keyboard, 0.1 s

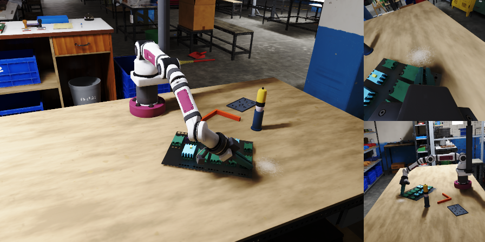R 239 588 807, 74 63 22, 8 25 -97, 6. Camera 621, 1 47 88, 100 -2 0

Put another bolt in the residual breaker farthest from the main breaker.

> x6
